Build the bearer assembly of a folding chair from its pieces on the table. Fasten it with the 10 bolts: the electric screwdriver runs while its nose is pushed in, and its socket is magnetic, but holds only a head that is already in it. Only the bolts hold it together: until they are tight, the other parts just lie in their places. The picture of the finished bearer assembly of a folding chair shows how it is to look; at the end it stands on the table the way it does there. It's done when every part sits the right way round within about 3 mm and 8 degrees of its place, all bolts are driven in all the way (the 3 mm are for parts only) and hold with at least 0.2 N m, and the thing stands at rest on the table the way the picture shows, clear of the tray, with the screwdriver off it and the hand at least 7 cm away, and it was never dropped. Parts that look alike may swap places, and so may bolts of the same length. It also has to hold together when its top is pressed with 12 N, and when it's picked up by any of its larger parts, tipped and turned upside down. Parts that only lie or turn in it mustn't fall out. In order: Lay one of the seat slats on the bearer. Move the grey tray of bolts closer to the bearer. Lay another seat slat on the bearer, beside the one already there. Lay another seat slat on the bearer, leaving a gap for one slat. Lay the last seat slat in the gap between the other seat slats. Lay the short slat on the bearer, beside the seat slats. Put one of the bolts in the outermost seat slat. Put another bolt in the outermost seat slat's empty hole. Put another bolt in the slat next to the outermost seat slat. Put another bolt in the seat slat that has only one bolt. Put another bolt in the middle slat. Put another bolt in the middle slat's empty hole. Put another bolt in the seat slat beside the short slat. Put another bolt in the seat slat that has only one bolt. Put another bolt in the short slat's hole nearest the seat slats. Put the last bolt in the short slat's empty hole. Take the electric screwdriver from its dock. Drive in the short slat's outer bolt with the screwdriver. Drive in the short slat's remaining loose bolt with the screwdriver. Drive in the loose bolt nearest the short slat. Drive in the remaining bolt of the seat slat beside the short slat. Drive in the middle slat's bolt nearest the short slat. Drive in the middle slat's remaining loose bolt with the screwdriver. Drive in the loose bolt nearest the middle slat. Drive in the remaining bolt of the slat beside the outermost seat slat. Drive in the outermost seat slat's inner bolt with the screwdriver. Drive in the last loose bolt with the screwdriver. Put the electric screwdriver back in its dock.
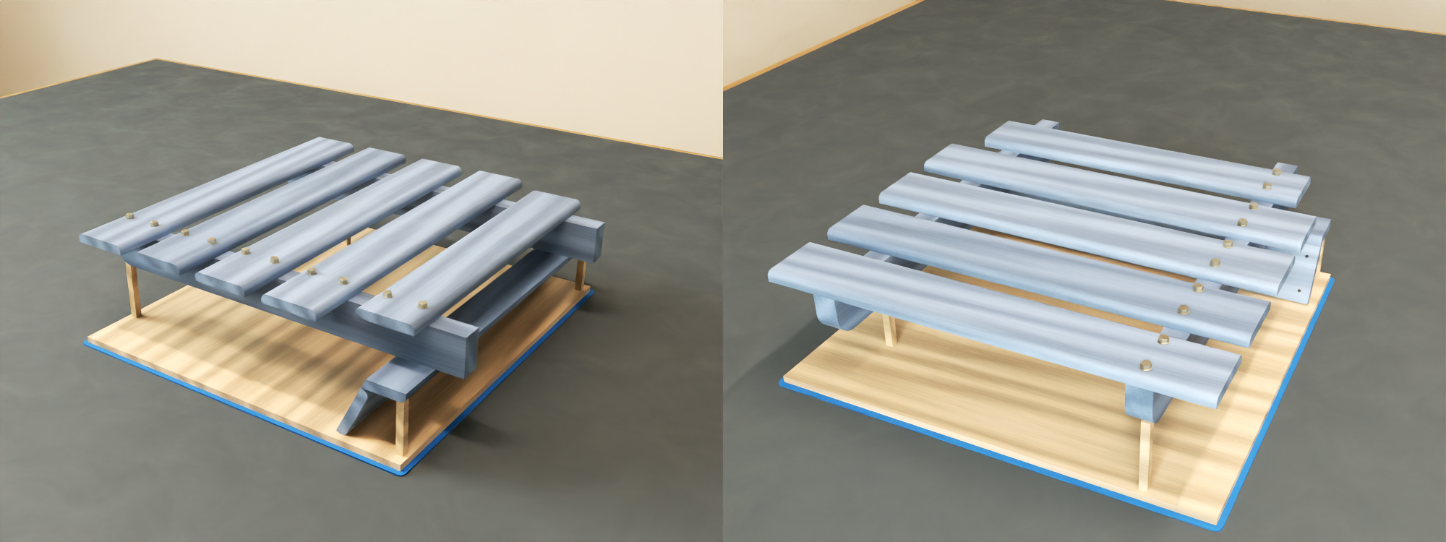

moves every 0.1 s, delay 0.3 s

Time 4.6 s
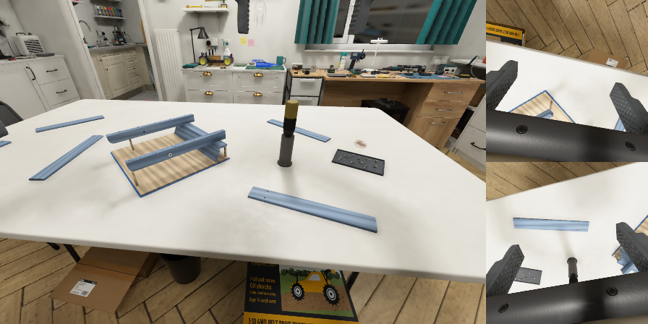C532 R515502316499600500401499511110e561481271 L420526300500600499401500511110e384492241 E506532

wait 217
E505505
E526522
E553546
E572563
E570561
E548542
hold
hold
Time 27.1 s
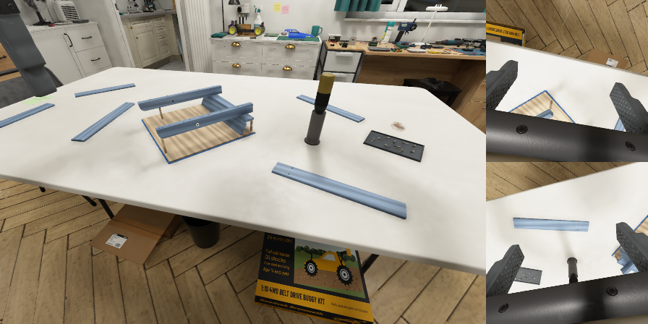C541 R529499313499600500404499528110e568478261 L433522313500600499404500527110e388489261 E515541

hold
hold
hold
hold
hold
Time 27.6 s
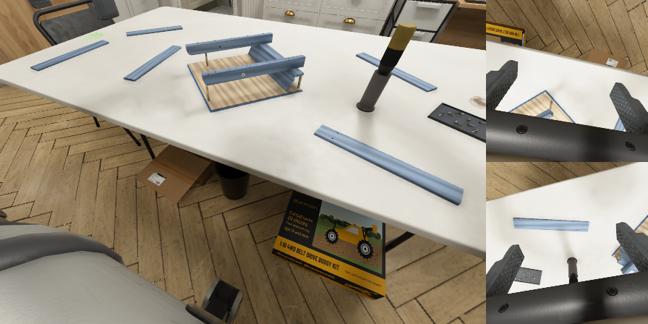C549 R543495308499600500410499543110e573474251 L448519324500600499410500543110e396486280 E525549

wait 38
R500497500 L500497500
R500490500e500490500 L500490500e500490500
R500482500e501481500 L500482500e500481500
R500476500e502474500 L500476500e499475500
R500474500e501473500 L500474500e499474500
R500474500e501472500 L500474500e499473501
R500478500e502476500 L500479500e498477501
R500486501e503483501 L500486500
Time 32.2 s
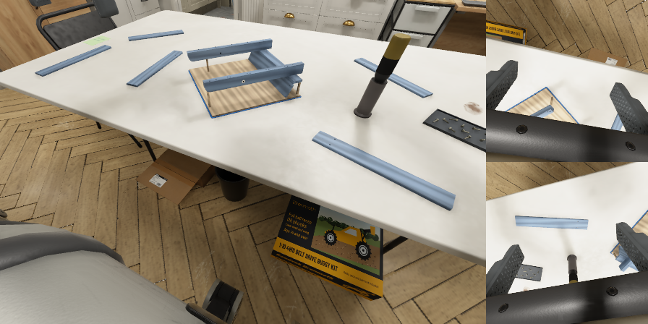C549 R543495308499600501410499543110e572474251 L448518324500600499410500543110e396485280 E525549

hold
hold
hold
hold
hold
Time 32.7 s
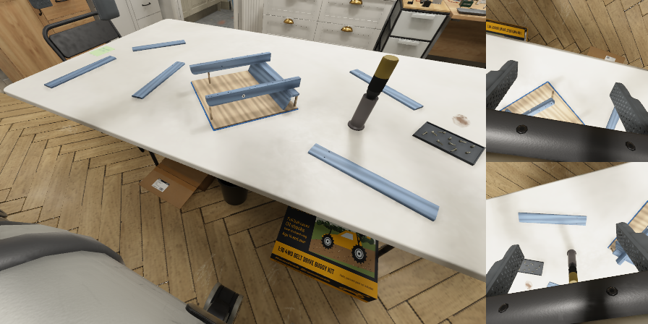C549 R543496308499600501410499543110e573475251 L448519324500600499410500543110e396486280 E525549

hold
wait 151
B508500500
B522500500
R501501502 B539500500
B550500500
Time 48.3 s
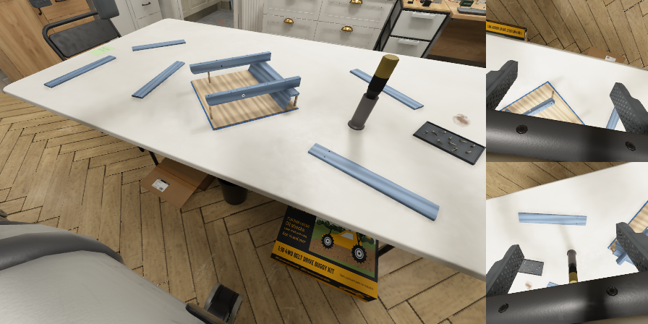C549 R543495308499600500410499543110e572474251 L448519324500600499410500543110e396486280 E525549

B554500500
B551500500
B542500500
B527500500
R499499498 B511500500
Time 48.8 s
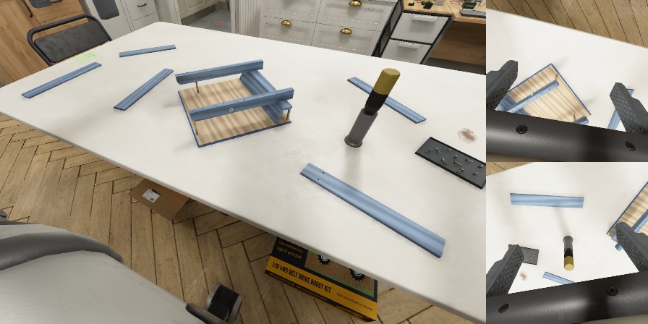C549 R543496308499600500410499543110e571474248 L448519324500600499410500543110e394486277 E525549

hold
hold
hold
hold
hold
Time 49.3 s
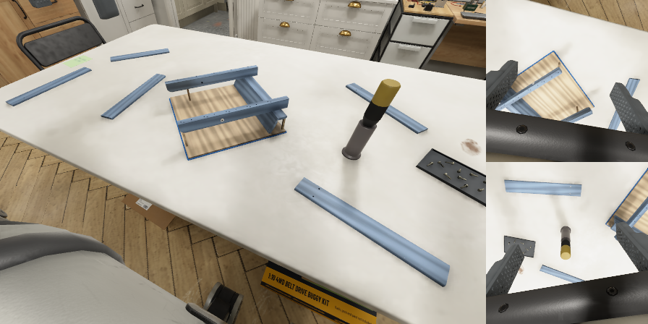C549 R543495308499600500410499543110e573474251 L448519324500600499410500543110e396485280 E525549

hold
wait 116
L499500500
L497502502501499499500
L493505505501498498500
L488509508502497496500e489513497
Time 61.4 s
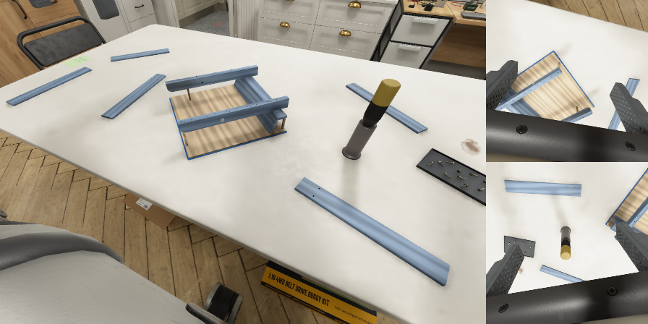C549 R543495308499600500410499543110e572474251 L448519324500600499410500543110e396485280 E525549

L484514512503497495500
L483518514504497494500e483524497
L483524516504497493500e483529498
L486528518504497492500
L491533520504499492500e485540506
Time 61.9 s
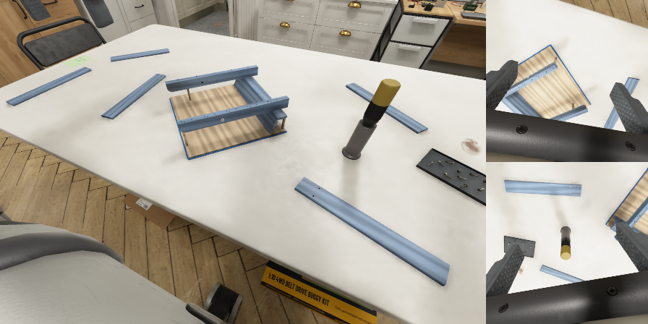C549 R543495308499600500410499543110e573474251 L442525329508600504408506539110e389494279 E525549

L498536521504501492500
L508538521505504493500e493543513
L519538521506506493500e499543519
L529536520507509494500
L538531519508511495500e510537527
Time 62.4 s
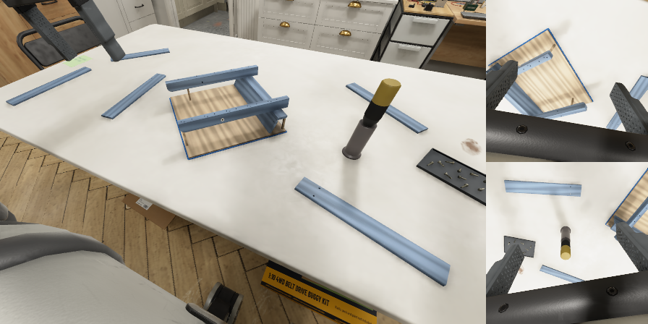C549 R543495308499600500410499543110e572474251 L439542340523597511410517540110e382515283 E525549

L546526516508513496500e516535531
Re501500500 L551519514509514497500e520527532
L553513511511514498500e522517530
L556507508512516499500e525513532
L554501505512515500500e525505528
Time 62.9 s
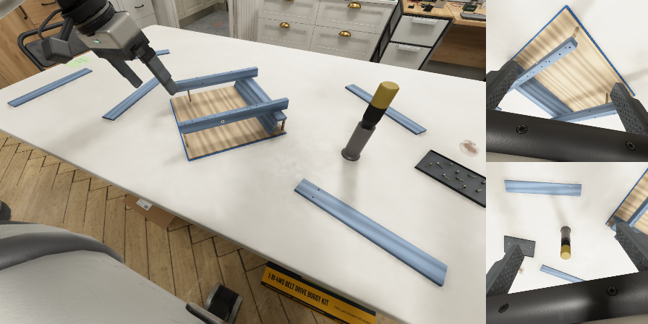C549 R543497308499600501410499543110e574475251 L459560348534592518421518559110e388536296 E525549

Re501499500 L543501500510513500500e521503521
L535501499508511500500
L527500499507508500500e514500513
L519498499505505500500
L509498499503503500500
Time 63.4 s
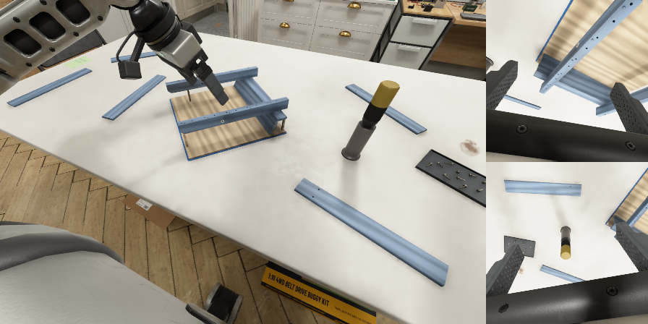C549 R543496308499600500410499543110e573474251 L485560350540588526439505579110e401539310 E525549

L503500500
hold
hold
hold
hold
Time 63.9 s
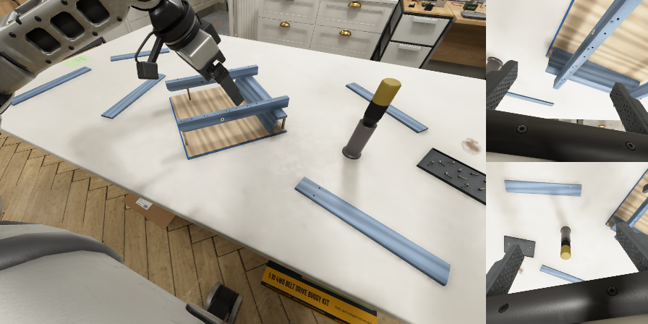C549 R543495308499600500410499543110e572474251 L490559350541587528443500582110e403538313 E525549

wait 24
L500500499
R506506497e509497493 L504501496499503501500
R513513493501500499500e519495484 L510504492499507502494
R523523488503500499500 L517507487498511504500
R529530484503500499500 L521509483497514505496
R532535482503500498500e541509472 L524509481497516506500
R532535481503500498500 L524510480497517506495
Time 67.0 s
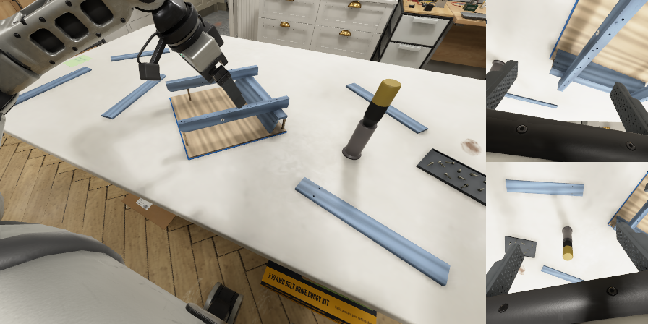C549 R547499306500600502410500543110e580474245 L493561348541588524449500586104e407539315 E525549

R532533480504500498500 L524510480498517506500
R533532481504500499500 L525510480499517506496
R532533480503500499500e530517470 L525510480499517507500
R531533480503500498500 L524511481499516507496
R532533480503500498500 L522510481499516506500
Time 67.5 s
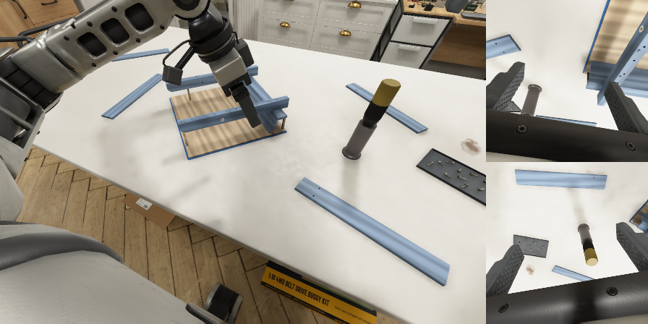C549 R562516297503600508410500543110e597479233 L504565338537592509474501597095e417541321 E525549

R533533481503500498500 L522509482500517506496
R534534480503500498500 L523509482500517507500
R534534480504500498500e520529466 L523509482501517507496
R534535481503500499500 L523510482501517506500
R533533483503500499500 L523510483502517506496
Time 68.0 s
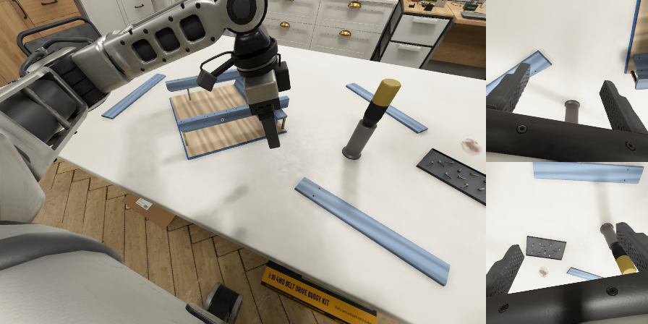C549 R579533286506599514410499543110e612490217 L516571328527596498505500600083e434543326 E525549

R533533483503500498500 L523510484502516506500
R531531482504500498500 L524510484502516506496
R525526485503500498500 L524510484503517506500e535495498
R517519490 L524509484503517506496
R509510495 L523509485504516505500
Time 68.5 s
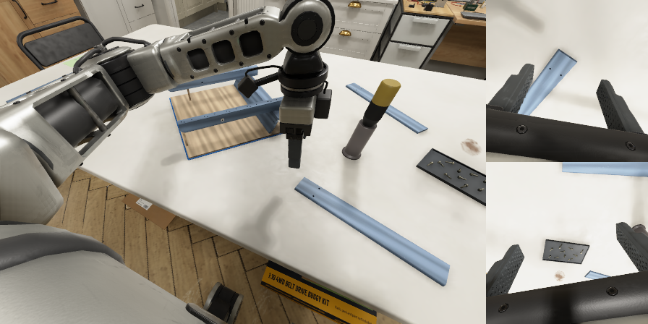C549 R597552277509597521410499543110e621508200 L528576319513599494535500594075e452543328 E525549

R503504498 L521510485504516505500
L516513489503512503500
L509515494501507502500
L504511498
R500499500 L501505499500501500503
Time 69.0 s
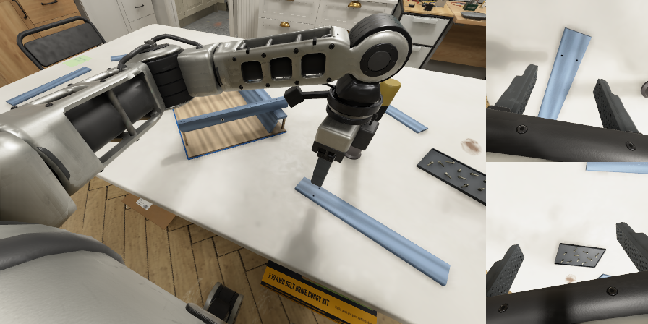C549 R605560272510597523410499543110e622517191 L540581310501600498562501578067e470541326 E525549

hold
L500500500500500500496
hold
hold
hold
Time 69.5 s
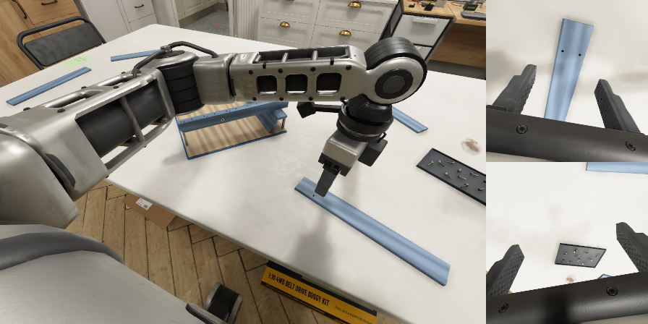C549 R605560272510597523410499543110e622517191 L543586308499600499567501574070e474542324 E525549

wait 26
L500502500500500500496
L502511498
L505521496500500500494
L508530495
L508533495
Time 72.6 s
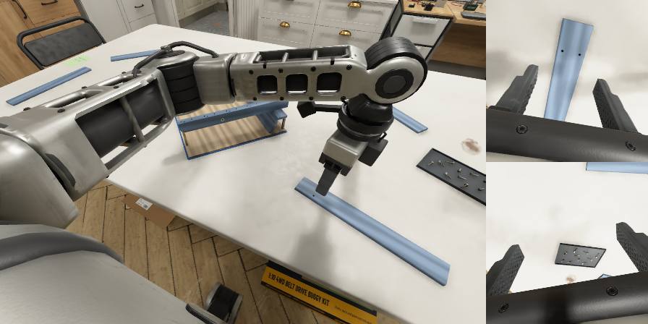C549 R605560272510597523410499543110e622517191 L543586308499600499567501574062e474543324 E525549

L505527497
L501518499
L500508500
L500503500
L500500500500500500473
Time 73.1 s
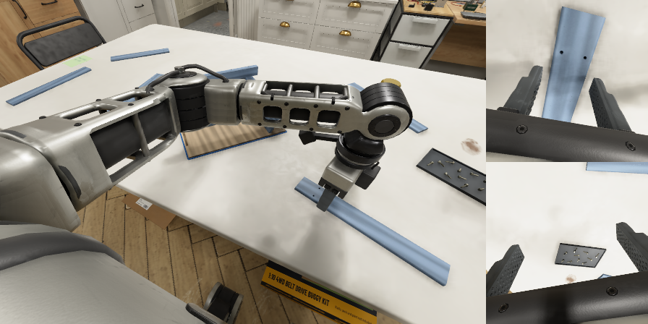C549 R605560272510597523410499543110e622517191 L546600306499600499567501574057e476550322 E525549

hold
hold
hold
hold
hold
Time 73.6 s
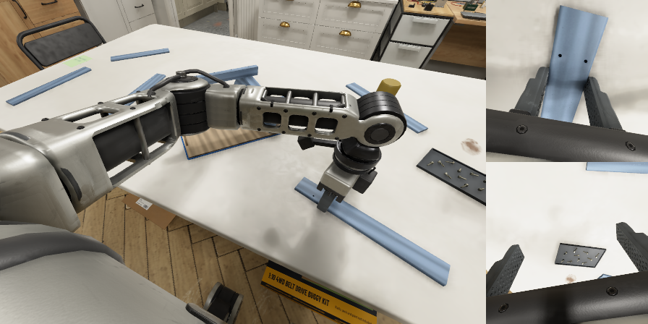C549 R605560272510597523410499543110e622517191 L546602306499600499567501574043e476550322 E525549

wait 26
L500498500500499500500
L501488500500496500500
L501476500500492499500
L501462500500487499500
L501452501500483500500e505473504
L502448500500482501500e506461504
L501447500500482500500e504455503
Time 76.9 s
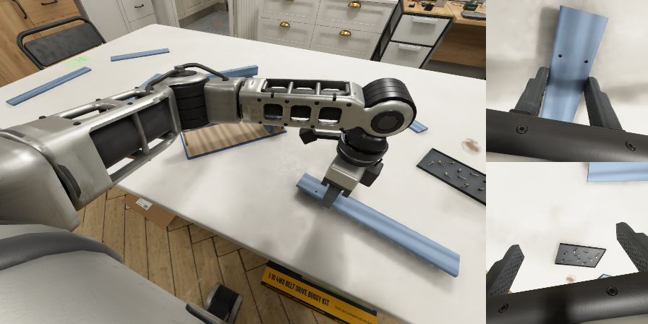C549 R605560272510597523410499543110e622517191 L546595306500600499561501580043e476548322 E525549

L499447500500481500500e501454502
Re499502499 L498447500500481500500e499452499
L499448500500481500500e498451495
Re499505500 L499447500500481500500e498453492
L498447501499482500500e496453489
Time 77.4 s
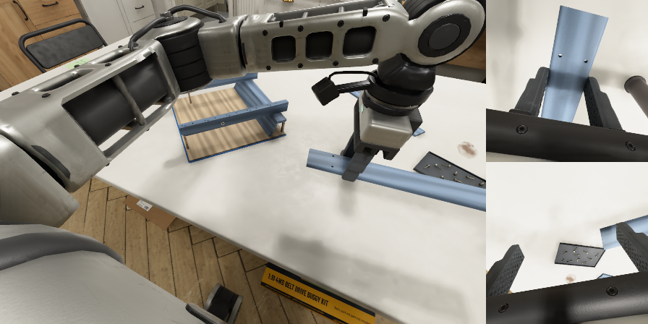C549 R605563272510597523410500543110e622518191 L546570306500600500530500595043e478532324 E525549

L496451503499482500500e495459489
L494460510500481500500e492466489
L492467515500481500500
L488476521500480500500e488484497
L485483525500480500500
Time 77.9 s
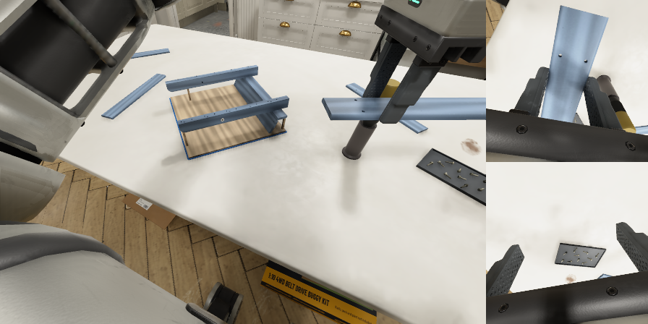C549 R605560272510597523410499543110e622517191 L545538308499600499493501600043e475501318 E525549

L481490530501481500500
L478494534501481500500
L476497535500481500500e477495503
L475499535500481500500e477492501
L475499536500481500500
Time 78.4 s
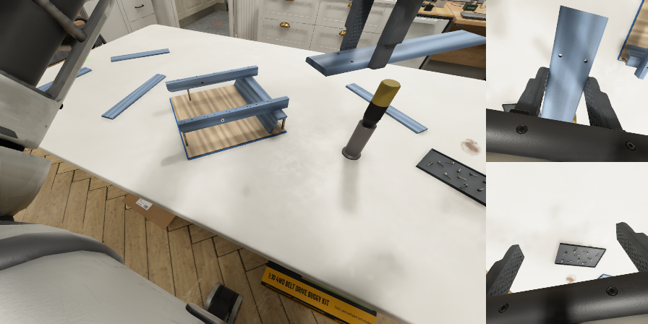C549 R605560272510597523410499543110e622517191 L537531321500600500461500592043e470497318 E525549

L475500537500481500500
L475501537501481500500
L475500536501481500500e487501502
L475499536500481500500
L475498536500481500500
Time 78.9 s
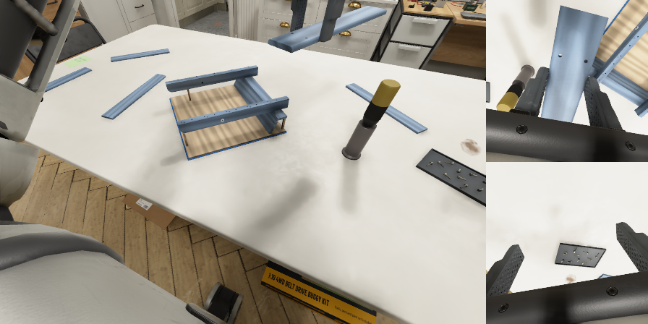C549 R605560272510597523410499543110e622517191 L524530340500600499431501573043e459496320 E525549

L475500536501481500500
L476502535501481500500
L478507533500480500500
L481512529500481500500
L484519524501481500500e497507503
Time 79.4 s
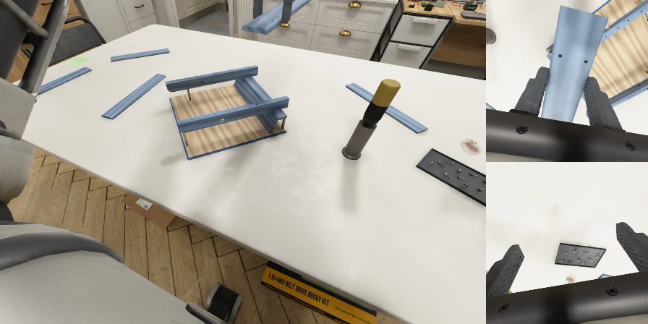C549 R605560272510597523410499543110e622517191 L511530359500600499410501544043e454497321 E525549

L487525520501482500500
L491527514501484500500
L495528509500486500500
L498527504500489500500
L499525502500491500500
